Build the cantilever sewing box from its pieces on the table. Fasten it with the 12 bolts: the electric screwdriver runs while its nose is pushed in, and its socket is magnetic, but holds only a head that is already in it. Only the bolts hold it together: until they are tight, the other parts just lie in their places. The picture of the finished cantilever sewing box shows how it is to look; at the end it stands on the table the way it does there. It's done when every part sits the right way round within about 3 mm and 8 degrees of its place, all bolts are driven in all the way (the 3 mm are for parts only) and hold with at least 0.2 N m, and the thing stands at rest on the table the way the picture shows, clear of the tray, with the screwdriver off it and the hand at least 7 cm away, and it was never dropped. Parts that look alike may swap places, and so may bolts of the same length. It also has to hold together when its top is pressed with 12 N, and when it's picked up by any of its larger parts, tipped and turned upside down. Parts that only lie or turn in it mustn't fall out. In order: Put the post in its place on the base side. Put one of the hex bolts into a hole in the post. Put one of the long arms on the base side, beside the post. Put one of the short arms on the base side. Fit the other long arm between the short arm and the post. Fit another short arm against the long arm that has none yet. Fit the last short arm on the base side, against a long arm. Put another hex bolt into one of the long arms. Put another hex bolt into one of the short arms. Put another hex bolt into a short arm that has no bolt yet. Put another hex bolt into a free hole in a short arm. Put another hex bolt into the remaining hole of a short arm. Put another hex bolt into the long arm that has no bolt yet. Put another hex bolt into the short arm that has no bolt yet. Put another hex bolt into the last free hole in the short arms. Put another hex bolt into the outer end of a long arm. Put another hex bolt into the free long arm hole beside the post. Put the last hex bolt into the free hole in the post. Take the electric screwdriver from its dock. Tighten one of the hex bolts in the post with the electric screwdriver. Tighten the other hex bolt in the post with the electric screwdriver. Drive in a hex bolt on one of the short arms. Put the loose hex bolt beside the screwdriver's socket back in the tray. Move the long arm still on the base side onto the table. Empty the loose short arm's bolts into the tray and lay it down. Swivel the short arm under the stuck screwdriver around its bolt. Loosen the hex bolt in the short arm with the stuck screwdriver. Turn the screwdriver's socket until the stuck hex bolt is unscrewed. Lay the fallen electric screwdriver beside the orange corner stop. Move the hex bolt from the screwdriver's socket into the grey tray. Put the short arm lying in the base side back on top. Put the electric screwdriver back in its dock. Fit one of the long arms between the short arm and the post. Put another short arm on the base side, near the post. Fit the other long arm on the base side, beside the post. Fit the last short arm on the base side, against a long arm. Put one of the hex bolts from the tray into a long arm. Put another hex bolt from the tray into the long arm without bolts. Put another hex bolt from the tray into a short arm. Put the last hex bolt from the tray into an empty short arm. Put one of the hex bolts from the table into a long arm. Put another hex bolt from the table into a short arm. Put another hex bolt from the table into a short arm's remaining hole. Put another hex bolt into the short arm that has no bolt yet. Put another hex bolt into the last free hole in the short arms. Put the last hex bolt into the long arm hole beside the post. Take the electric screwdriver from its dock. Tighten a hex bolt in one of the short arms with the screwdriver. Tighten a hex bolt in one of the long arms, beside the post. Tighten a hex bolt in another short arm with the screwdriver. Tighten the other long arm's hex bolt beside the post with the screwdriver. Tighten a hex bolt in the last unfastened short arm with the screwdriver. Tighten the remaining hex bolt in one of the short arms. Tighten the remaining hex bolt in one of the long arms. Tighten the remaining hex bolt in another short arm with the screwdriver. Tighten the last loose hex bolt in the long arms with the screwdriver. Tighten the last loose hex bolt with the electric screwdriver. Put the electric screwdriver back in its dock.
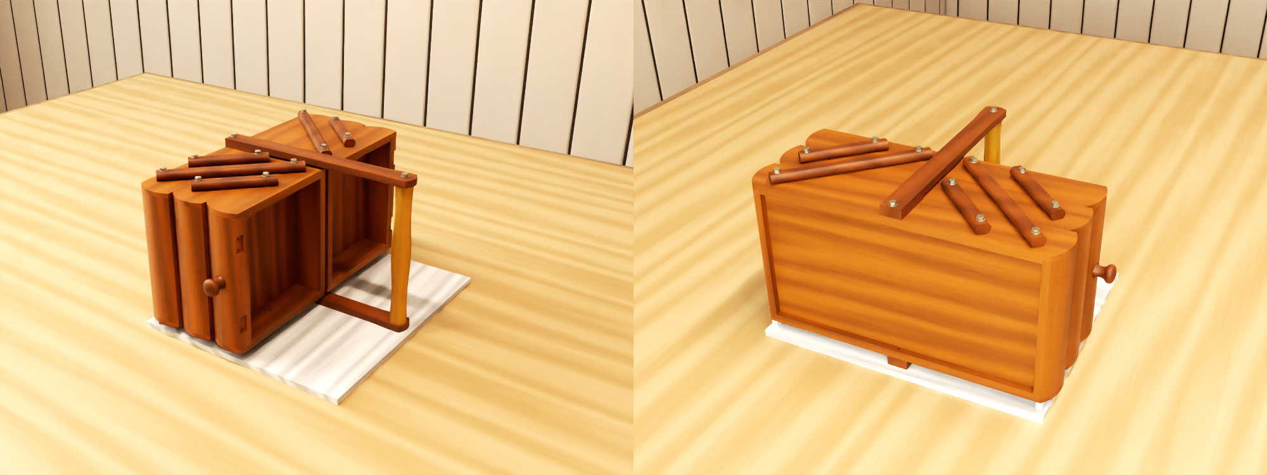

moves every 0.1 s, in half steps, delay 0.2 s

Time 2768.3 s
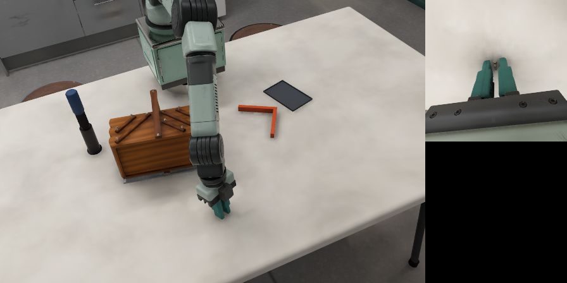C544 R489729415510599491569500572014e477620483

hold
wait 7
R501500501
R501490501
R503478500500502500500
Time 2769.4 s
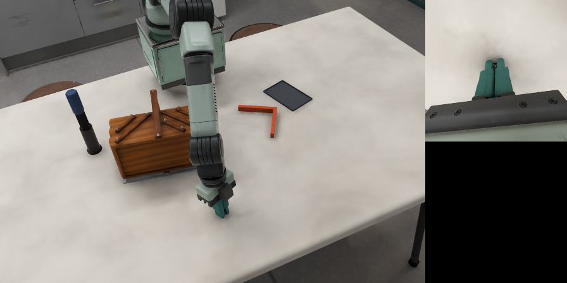C544 R489729415510599491569500572006e477619483

R508474506500512500500
R516474515500524500500
R526474525500540500500
R534476534499554501500
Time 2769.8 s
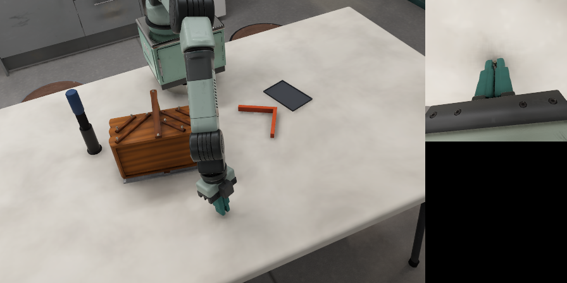C544 R490725416510599490574500568006e479614485

R541482541500562500500
R541490544500564500500
R544496544500566500500
R542504542501566501500
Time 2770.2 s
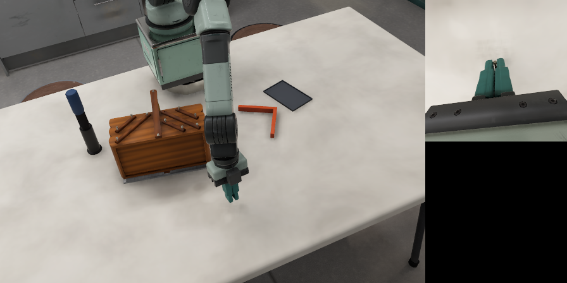C544 R498721424505599487595500532006e492607493

R541512541501566501500
R538520541500560500500e567522542
R534522537500552500500
R525520526500540500500
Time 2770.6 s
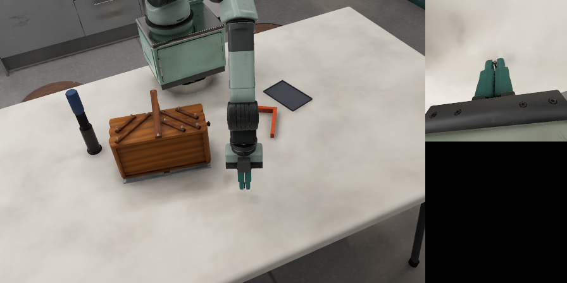C544 R507722434497599487598500483006e507609503

R515520516500524500500
R508518509500510500500
R503512503
hold
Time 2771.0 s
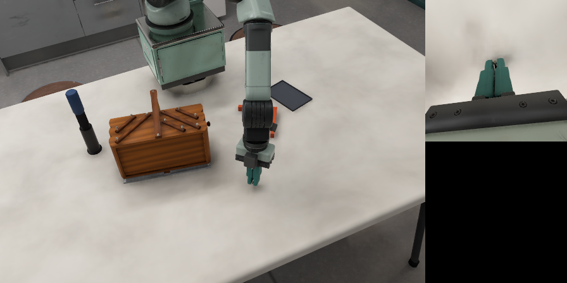C544 R511726439494599487591500459006e513613506

hold
hold
R500498500500502500500
R500500500
R500504500
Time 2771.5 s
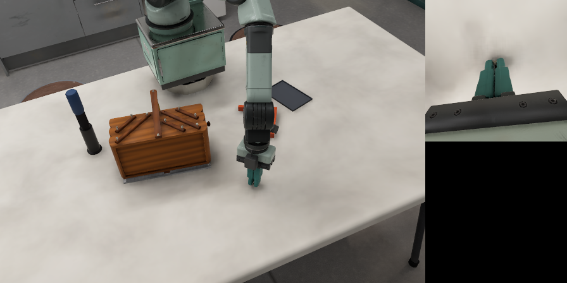C544 R512728439494599488591500458006e513614506

R500506500
R500506500
R500506500
R500506500
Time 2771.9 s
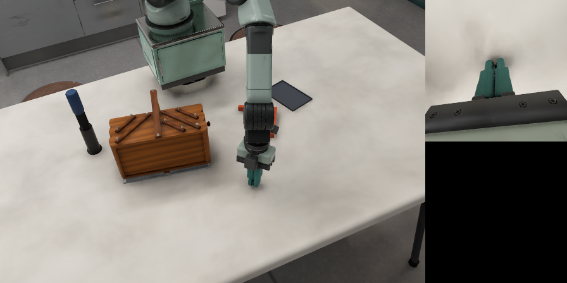C544 R512729439494599488590500457006e513615506

R500506500
R499506499
R500500500
hold
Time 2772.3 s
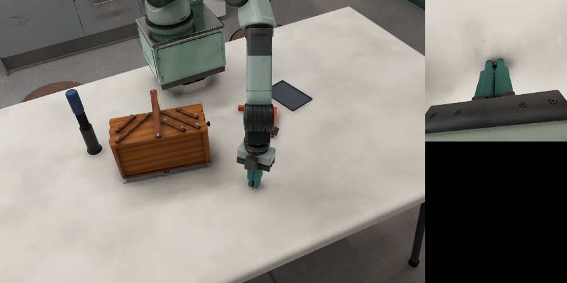C544 R512729439494599488590500457006e513615506

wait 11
R500500500500500500514
R500500500500500500508
hold
hold
R500496500
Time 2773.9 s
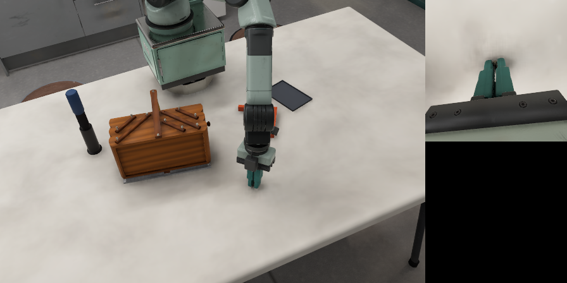C544 R512729439494599488590500457018e513615506

R500482500501496499500
R501468501504488499500
R503466506511470498500
R503474509517450495514
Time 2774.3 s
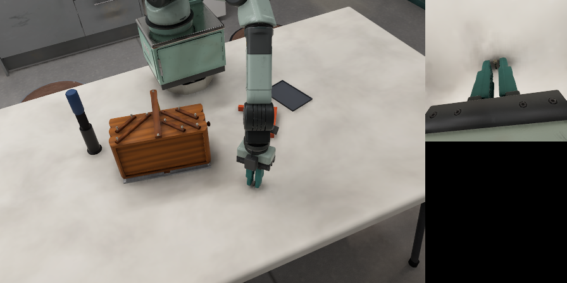C544 R512727439495599488591500460014e512612506

R503480509521440496500
R503486509523436498500
R503492509523436501500
R500496508523436504500
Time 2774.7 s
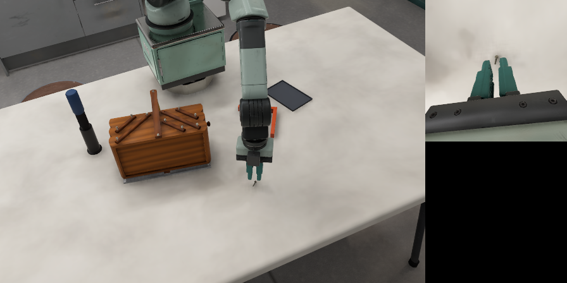C544 R513721441499600500600501497027e505609501

R497496508522436506500
R497498508522436509500
R498498507521436513500e510542496
R494500505519436515500
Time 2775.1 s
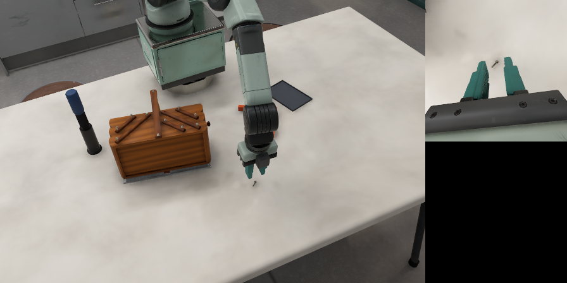C544 R512720443492598515590501544028e502614497

R494500503516438515500
R494498503514436517500
R496498501511436520500
R494498500509436522500
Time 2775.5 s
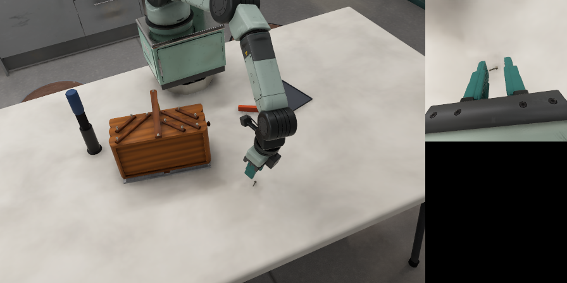C544 R511720444472594520558500581028e506622498

R496498498508436523500
R496498496503436524500
R496498496499438523500e548496545
R497496494496438523500
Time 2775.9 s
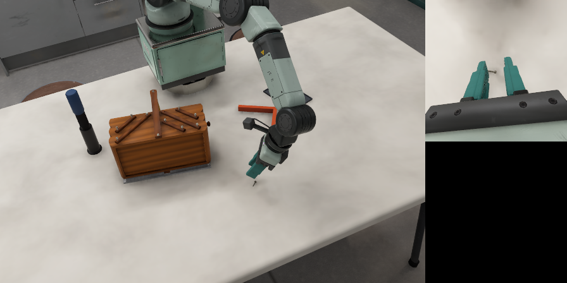C544 R510720444452587508518500598028e511624502

R500494492495436524500
R502494490494436522500
R503496492489436521500
R504496493488436519500
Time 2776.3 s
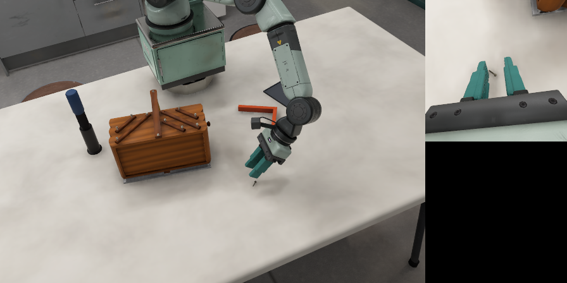C544 R510719442439576476464501593028e523621516

R507496493485438516500
R507498493484442515500
R507504496485452511500
R506512497488464508500
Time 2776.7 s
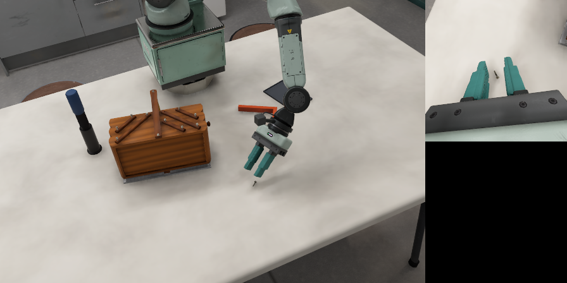C544 R511718440450564442425501566028e534623533

R504518499493482504500
R500520500499494501500
R500514500
hold
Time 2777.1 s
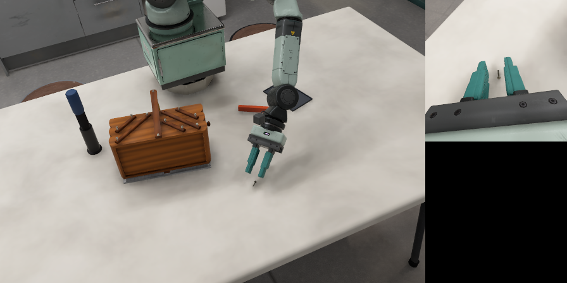C544 R512721440461557428412500548028e538633542

hold
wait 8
R500500500500500500485
R500504500500506500500
R501510501500512500500
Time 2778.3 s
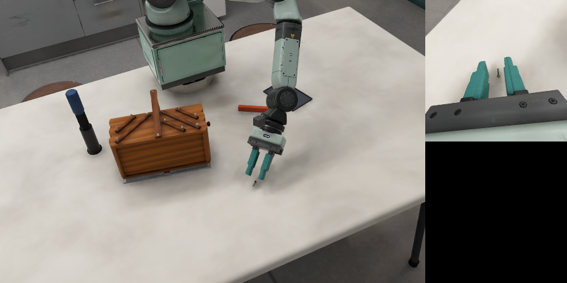C544 R512722440461557428412500548028e538633542

R501512501500514500500
R501514501500516500500
R501516501
R500516500500504500500
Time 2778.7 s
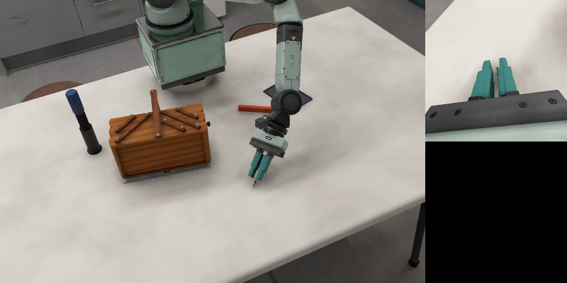C544 R512725440454557432417500556013e536633538

R500514500
R499510501
hold
R500504500
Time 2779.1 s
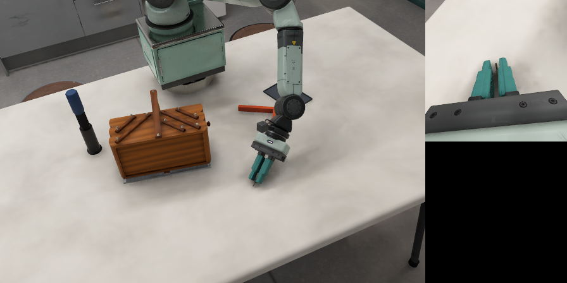C544 R512727440453557433419500558013e536636537

hold
hold
hold
R500504500500500500487
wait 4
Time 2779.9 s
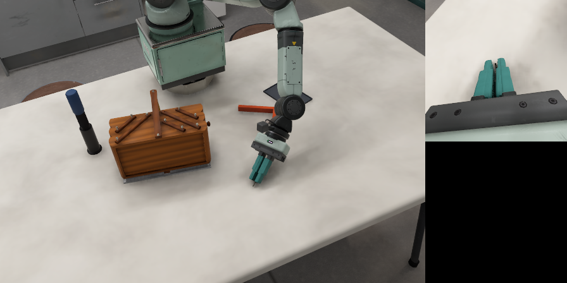C544 R512727440452557433419500558005e536636537

hold
hold
hold
hold
